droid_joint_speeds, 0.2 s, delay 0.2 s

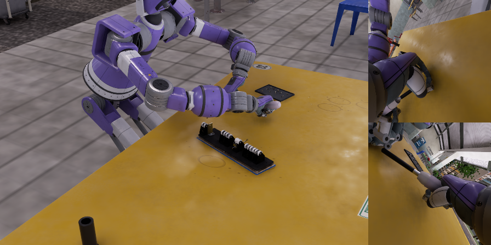R joints 104 28 -84 73 -53 28 96, 640 41 16, 39 38 -84, 0 91 41, 0, tips 35 64 102, 20 38 67, 5 37 67, -10 35 60. L joints 88 47 -64 112 88 -62 -62, 462 58 -3, 28 -11 -95, 34 94 0, 0, tips 18 -41 105, 19 -54 107, 7 -45 63, -10 -43 56. Torso joints 291. Base. Camera 1275 -1522 905, -49 73 -48, 84 54 -3

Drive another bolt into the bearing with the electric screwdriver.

[-0.01, 0.06, -0.08, 0.16, -0.05, -0.12, 0.08, 1.00, 0.000, 0.000, 0.000, 0.000, 0.000, 0.000, 0.000, 0.000, 0.000, 0.000, 0.000, 0.000, 0.00, 0.00, 0.00, 0.00, 0.00, 0.00, 0.00, 1.00, 0.000, 0.000, 0.000, 0.000, 0.000, 0.000, 0.000, 0.000, 0.000, 0.000, 0.000, 0.000, 0.000, 0.000, 0.000, 0.00]
